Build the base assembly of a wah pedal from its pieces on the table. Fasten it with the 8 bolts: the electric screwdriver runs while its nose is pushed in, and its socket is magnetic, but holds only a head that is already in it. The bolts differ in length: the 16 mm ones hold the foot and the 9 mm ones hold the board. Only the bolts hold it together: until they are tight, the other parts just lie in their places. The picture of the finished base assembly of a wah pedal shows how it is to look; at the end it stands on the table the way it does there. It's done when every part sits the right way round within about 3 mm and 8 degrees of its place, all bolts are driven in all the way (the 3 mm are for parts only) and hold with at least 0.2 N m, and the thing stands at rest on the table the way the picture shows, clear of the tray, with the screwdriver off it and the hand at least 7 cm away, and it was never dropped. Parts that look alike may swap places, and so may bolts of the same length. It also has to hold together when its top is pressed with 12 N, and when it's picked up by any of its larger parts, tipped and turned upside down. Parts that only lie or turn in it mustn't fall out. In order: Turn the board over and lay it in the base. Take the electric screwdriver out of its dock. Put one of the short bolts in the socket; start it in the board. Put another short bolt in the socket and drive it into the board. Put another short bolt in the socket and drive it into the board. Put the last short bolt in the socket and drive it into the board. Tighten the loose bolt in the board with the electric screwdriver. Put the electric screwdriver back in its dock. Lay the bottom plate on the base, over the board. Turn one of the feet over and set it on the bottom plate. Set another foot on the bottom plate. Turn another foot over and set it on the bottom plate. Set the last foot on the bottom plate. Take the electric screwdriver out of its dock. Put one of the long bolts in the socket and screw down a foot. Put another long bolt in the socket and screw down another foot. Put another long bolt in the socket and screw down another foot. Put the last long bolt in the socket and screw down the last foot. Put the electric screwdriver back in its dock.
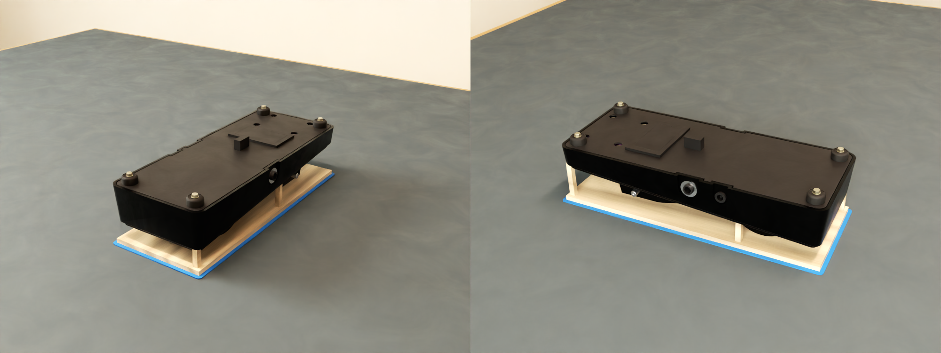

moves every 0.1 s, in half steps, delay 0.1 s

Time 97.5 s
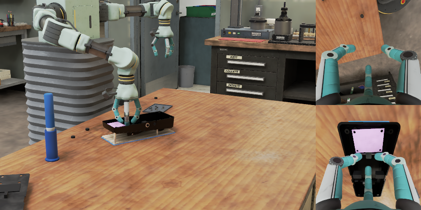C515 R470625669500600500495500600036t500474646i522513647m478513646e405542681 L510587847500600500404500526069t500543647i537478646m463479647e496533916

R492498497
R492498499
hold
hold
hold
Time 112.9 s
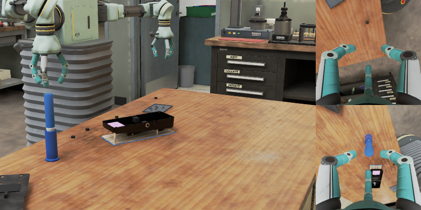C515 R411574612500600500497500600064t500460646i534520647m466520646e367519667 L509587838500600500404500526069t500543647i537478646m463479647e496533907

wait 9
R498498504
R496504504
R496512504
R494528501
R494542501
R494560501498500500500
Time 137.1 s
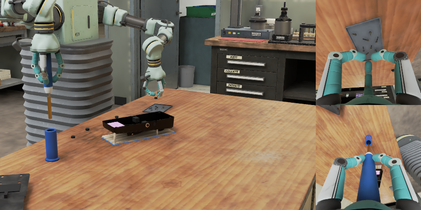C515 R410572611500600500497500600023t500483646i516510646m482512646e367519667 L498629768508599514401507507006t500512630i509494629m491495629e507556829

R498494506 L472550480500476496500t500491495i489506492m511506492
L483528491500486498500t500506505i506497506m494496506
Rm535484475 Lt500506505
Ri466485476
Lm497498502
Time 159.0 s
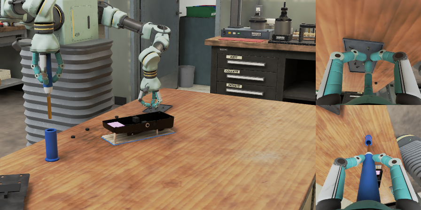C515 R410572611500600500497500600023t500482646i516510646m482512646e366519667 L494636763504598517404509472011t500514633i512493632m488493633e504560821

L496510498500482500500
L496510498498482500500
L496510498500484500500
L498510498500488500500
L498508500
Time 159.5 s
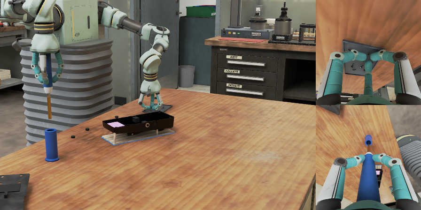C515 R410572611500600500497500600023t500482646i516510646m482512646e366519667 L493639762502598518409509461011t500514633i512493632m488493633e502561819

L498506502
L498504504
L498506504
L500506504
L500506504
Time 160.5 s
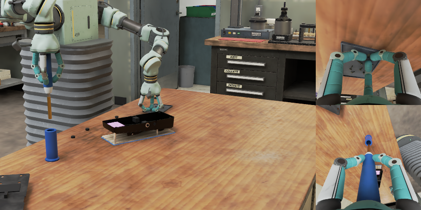C515 R410573611500600501497499600023t500482646i516510646m482512646e367519667 L493641762501598518409508460011t500514633i512493632m488493633e502562819

hold
hold
hold
Lt500495500i496502500m504503500
hold
L498498502498500498500t500495500i496502500m504503500
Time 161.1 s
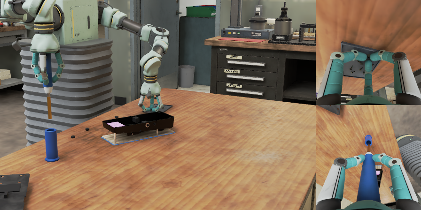C515 R410572611500600500497500600023t500482646i516510646m482512646e366519667 L493641762501598518409509460006t500510633i510494633m491495633e502562819

Lm505502500
L500498504t500501500i501500500m505502500
L500498504t500496497i495504496m505503496
Lt500495497i494504496m505503495
Lt500494497i493504496m505503495
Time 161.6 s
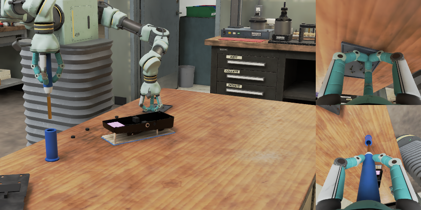C515 R410572611500600500497500600023t500482646i516510646m482512646e366519667 L493641762502599517409509460000t500508632i507496632m494496632e502562819

Lt500496498i496502498m503502497
L500494502
L500488504m504503497
L500482504i496503497
L500476504
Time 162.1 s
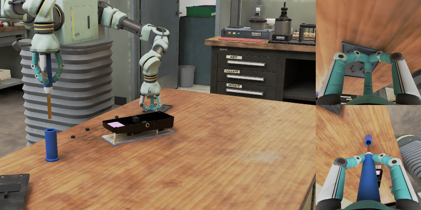C515 R410572611500600500497500600023t500482646i516510646m482512646e366519667 L493640762502599517409509460000t500508632i507496632m494496633e502561819

L500472502
L500470502
L498478504
L498486504
hold
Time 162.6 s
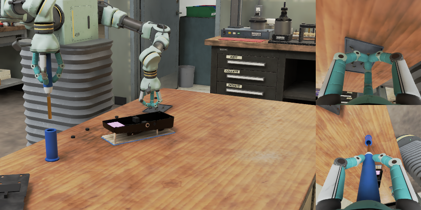C515 R410572611500600500497500600023t500482646i516510646m482512646e366519667 L493635762502599517409509460000t500508632i507496632m494496633e504558820

hold
L500498502
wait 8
R499494506
R507494515500498500500 L500492502496500502500
R516496529502494500500 L500484498490500501500
R532496551502490498500 L501476492476500504500
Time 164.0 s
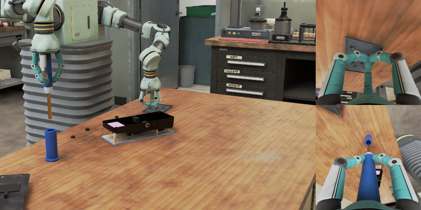C515 R410573612500600501496499600023t500482646i516510646m482512646e366519667 L493635762502599516409508460000t500508632i507496632m494496633e504558820

R544496570504486498500 L501470484459502505500
R559494587506482499500 L504468476441502509500
R568496600506480499500 L505466468427502510500
R575498607508478499500 L507466464417502511500
R575498607508478497500i464486475 L507466462411502511500
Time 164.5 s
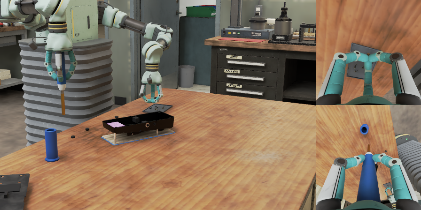C515 R422573628500600504484496599023t500482646i516510646m482512646e365519667 L494629756497598480409489461000t500508632i507496632m494496633e507565840

R573498606508478497500 L507468462409502510500
R573496606508478497500 L507470460409502510500
R573496608506476497500 L507472458411502509500
R573496606506478497500 L507476458417502509500
R573496606508478495500 L505482460431500506500
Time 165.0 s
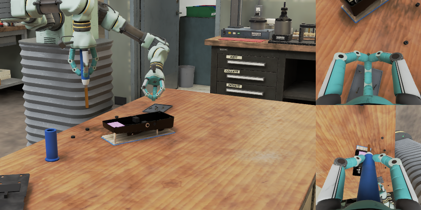C515 R438573650501600509468492594023t500482646i516510646m482512646e372519667 L495622745489565425410461480000t500508632i507496632m494496633e498584861

R574496605508478495500 L503490462447498506500
R574498605508478495500e566494506 L499496470466498503500
R573498606506478497500 L498500478
R575498607506478495500 L497500490492500501500
R575498607506476495500
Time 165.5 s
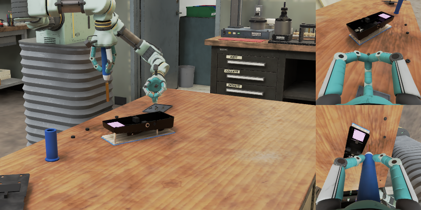C515 R455574672502599514452488587023t500482646i516510646m482512646e385518668 L496620737487538409412454493000t500507632i507496632m494496633e493591861

R576500605506478495500
R575498607506478495500
R573498606506478495500
R573498606509478493500 L498496502
R573498606509478493500
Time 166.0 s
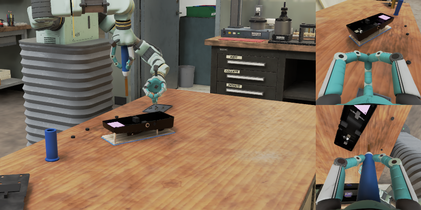C515 R471574695502598520438486577023t500482646i516510646m482512646e402519672 L496620737487538408412453493000t500507632i507496632m494496633e493591861

R575498607507478493500
R573498606507478493500
R570500602507480493500
R561504591507482493500
R550506576504484494500
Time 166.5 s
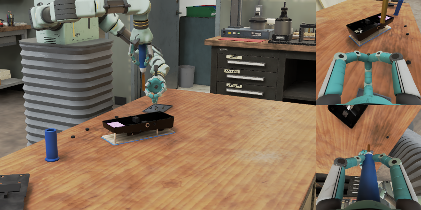C515 R488575717503597525426486565023t500482646i516510646m482512646e420521681 L496620737487538408412453493000t500507632i507496632m494496633e493591861

R534510555
R521508536502494496500
R509504517
R501498506500498498500
hold
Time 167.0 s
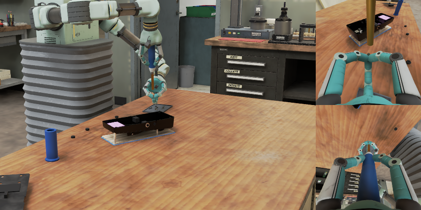C515 R494577727504596527421486560023t500482646i516510646m482512646e426523685 L496620737487538408412453493000t500507632i507496632m494496633e493591861

hold
hold
hold
hold
hold
hold
hold
hold
hold
Rm535484474
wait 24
R498504500
R498520498
R498532498
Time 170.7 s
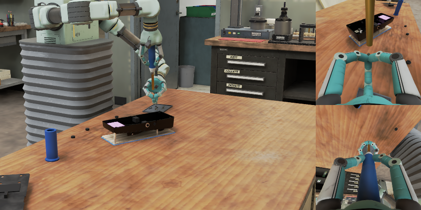C515 R495578727504596527421487560023t500482646i516510646m482512646e426523685 L496620737487538408412453493000t500507632i507496632m494496633e493591861

R500532500
R500522502
hold
hold
hold
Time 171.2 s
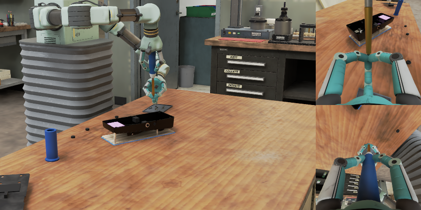C515 R495584727504596527421486560023t500482646i516510646m482512646e427527685 L496620737487538408412453493000t500507632i507496632m494496633e493591861

hold
hold
hold
hold
hold
hold
hold
hold
hold
hold
Ri464486474
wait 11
R496498502
R496500504i465486475
R498502504
R498502504
R498502502i464486474
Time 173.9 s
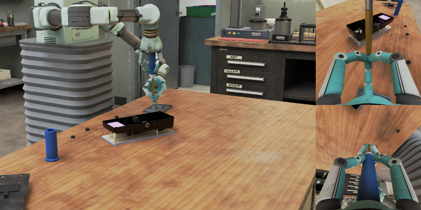C515 R495585727504596527421487560023t500482646i516510646m482512646e427527685 L496620737487538408412453493000t500507632i507496632m494496633e493591861

R498500500
R498496500i465486475
R500496502
Rt500520489
R498496506
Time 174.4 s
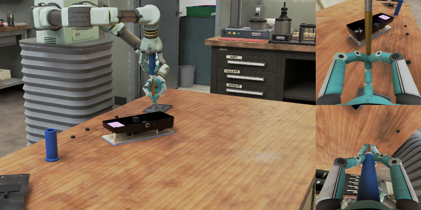C515 R495585727504596527421486560023t500482646i516510646m482512646e427527685 L496620737487538408412453493000t500507632i507496632m494496633e493591861

hold
R494496503
R494496501
R494496499i464486474
R496498498i464485474
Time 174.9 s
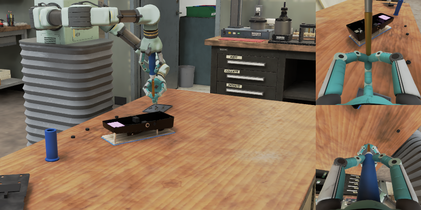C515 R495585727504596527421487560023t500482646i516510646m482512646e427527684 L496620737487538408412453493000t500507632i507496632m494496633e493591861

R498498498
R500498498 L498496502
R502498502
R502496504
R499496506i465486475
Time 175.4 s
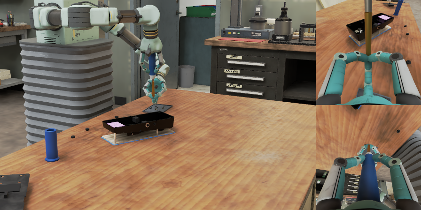C515 R495585727504596527421486560023t500483646i516510646m482512646e427527685 L496620737487538408412453493000t500507632i507496632m494496633e493591861

R498496506
R494496505
R492496503
R492496501
R494498498i464485474
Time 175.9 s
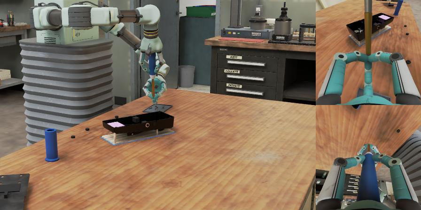C515 R495585727504596527421487560023t500482646i516510646m482512646e427527684 L496620737487538408412453493000t500507632i507496632m494496633e493591861

R496500496
R500500496
R502498498
R504496502498490498500
R503494506499474494500i465486475
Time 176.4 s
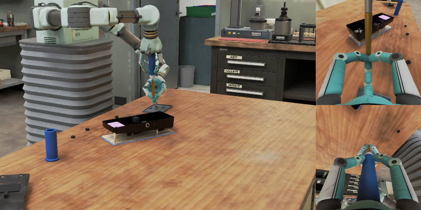C515 R495585726504596528421486560023t500483646i516510646m482512646e427527684 L496620737487538408412453493000t500507632i507496632m494496633e493591861

R501494510497462490500 Li496503497
R497494510497456488500i466486476
R493496507497456486500
R492496501499456486500m535483473
R494498499499456488500i465486475
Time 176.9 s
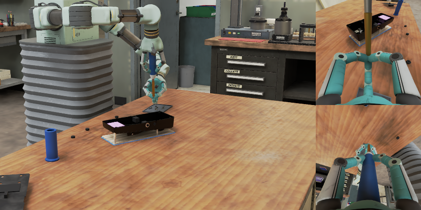C515 R495585728504596527407494535023t500482646i516510646m482512646e427526685 L496620737487538408412453493000t500507632i507496632m494496633e493591861

R498498500499454488500
R500498500497446486500i464486474m535484474
R500496502498436482500i464485474
R498496502498428480500
R496496504498424480500
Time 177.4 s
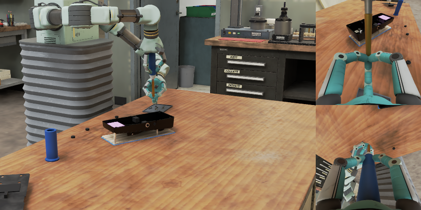C515 R495585727504596527400506496023t500482646i516510646m482512646e427526685 L496620737487538408412453493000t500507632i507496632m494496633e493591861

R496496504496422478500i465486475
R498496504496422478500
R498496504496420478500
R498496504496422480500i465485474
R496496504496422480500
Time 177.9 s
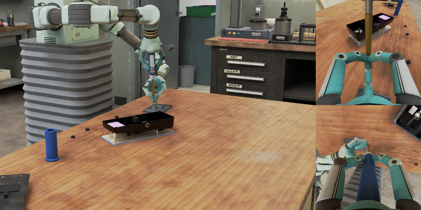C515 R495585728504596527421520442023t500482646i516510646m482512646e427525685 L496620737487538408412453493000t500507632i507496632m494496633e493591861

R496496504496422480500
R496496502497440484500i465486475
R496496502499464490500
hold
hold
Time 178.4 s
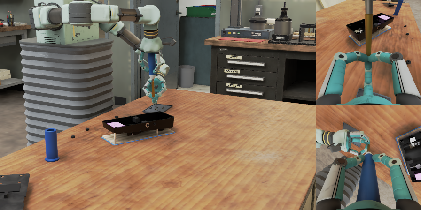C515 R495585728504596528457527414023t500482646i516510646m482512646e427524685 L496620737487538408412453493000t500507632i507496632m494496633e493591861

hold
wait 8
Li497502498m503502498
Lt500498499
Li498501499m502501498
Lt500499499i499501499
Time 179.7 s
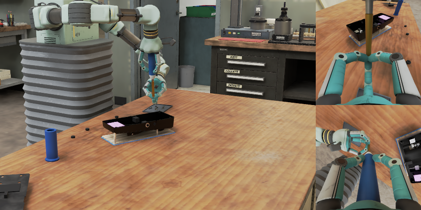C515 R495585728504596528457527414023t500482646i516510646m482512646e427524685 L496620737487538408412453493000t500507632i507496632m494496633e493591861

Lm501501499
R498492500 Lt500499500
R498488500
R496484498 Li499500500
R496480498500508504500
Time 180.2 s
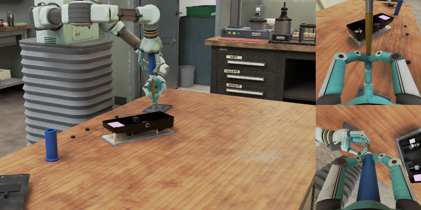C515 R495584728504596528457527414023t500482646i516510646m482512646e427524685 L496620737487538408412453493000t500508633i508496633m493496633e493591861

R496476496499522508500
R496476496501536512500i466486476
R498478496501542512500i465485475
R498496502500498500500
hold
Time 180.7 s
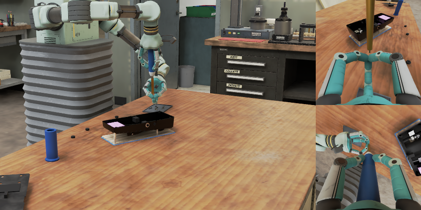C515 R495581727503596527439524424023t500482646i516510646m482512646e427521685 L496620737487538408412453493000t500508633i507496633m493496633e493591861

hold
hold
hold
hold
hold
hold
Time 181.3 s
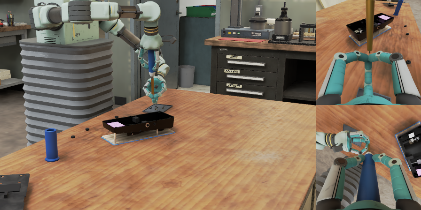C515 R495582727503596527448525418023t500482646i516510646m482512646e427522685 L496620737487538408412453493000t500508633i507496633m493496633e493591861

R496488500
R496482498
R496482498t501520489
Rt501520489
Rt501520489
Rt501520489
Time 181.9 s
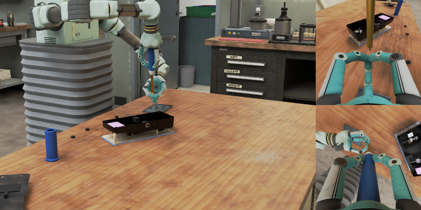C515 R495580727503596527448525418023t500482646i516510646m482512646e427521685 L496620737487538408412453493000t500508633i507496633m493496633e493591861

Rt501520489
Rt501520489
Rt501520489
Rt501520489
Rt501520489
Rt501520489
Rt501520489
Rt501520489
Rt501520489
Rt501520489
Rt501520489
Rt501520489
Rt501520489
Rt501520489
Rt501520489
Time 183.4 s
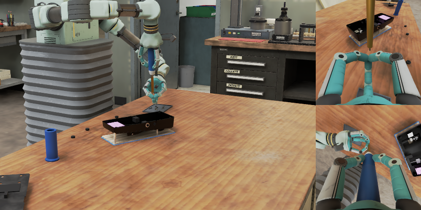C515 R495580727503596527448525418023t500482646i516510646m482512646e427521685 L496620737487538408412453493000t500508633i507496633m493496633e493591861

Rt501520489m534483474
Rt501520489
Rt501520489
Rt501520489i465485474
Rt501520489
Rt501520489
Rt501520489
Rt501520489
Rt501520489
Rt501520489
Rt501520489
Rt501520489
Rt501520489
Rt501520489
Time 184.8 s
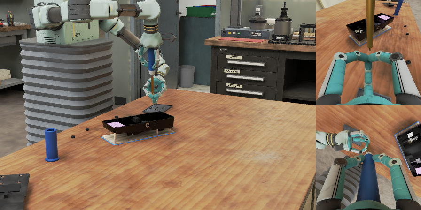C515 R495580727503596527448525418023t500482646i516510646m482512646e427521685 L496620737487538408412453493000t500508633i507496633m493496633e493591861

Rt501520489
Rt501520489
Rt501520489
Rt501520489
Rt501520489
Rt501520489
Rt501520489
Rt501520489
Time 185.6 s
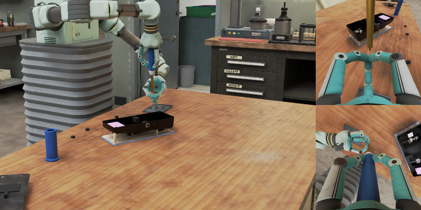C515 R495580727503596527448525418023t500482646i516510646m482512646e427521685 L496620737487538408412453493000t500508633i507496633m493496633e493591861

Rt501520489
Rt501520489
Rt501520489
Rt501520489
Rt501520489
Rt501520489
Rt501520489
Rt501520489
Rt501520489
Rt501520489
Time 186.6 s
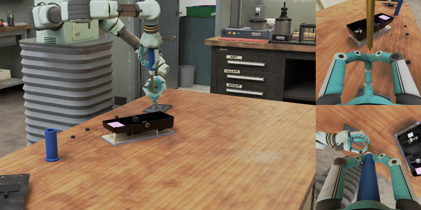C515 R495580727503596527448525418023t500482646i516510646m482512646e427521685 L496620737487538408412453493000t500508633i507496633m493496633e493591861

Rt501520489
Rt501520489
Rt501520489
Rt501520489
Rt501520489
Rt501520489
Rt501520489
Rt501520489
Rt501520489
Rt501520489
Rt501520489m535484475
Rt501520489
Rt501520489i465485475
Rt501520489
Rt501520489
Rt501520489
Rt501520489
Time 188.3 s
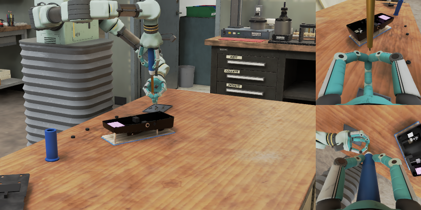C515 R495580727503596527448525418023t500482646i516510646m482512646e427521685 L496620737487538408412453493000t500508633i507496633m493496633e493591861

Rt501520489
Rt501520489
Rt501520489
Rt501520489
Rt501520489
Rt501520489
Rt501520489
Rt501520489
Rt501520489 L498494506t500500499i499500499m501501499
Rt501520489 L499490516t500502499i501499499m498499499
R496496496t501520489 L502488528502502494500t500505500i504498500m496498500
R491496487498500500500t501520489 L503486536505504486500t500506500i505497500m495497500
